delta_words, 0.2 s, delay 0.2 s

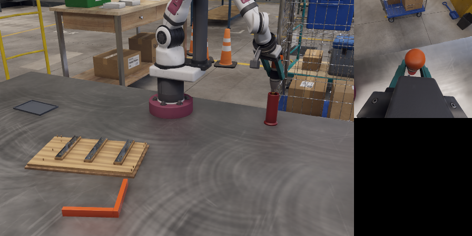R 332 378 1189, 41 79 46, 73 2 -68, 34. Camera 1318, 0 41 91, 100 1 0

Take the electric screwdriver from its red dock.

R right 1 up 65 near 2 tipright 1 close 34
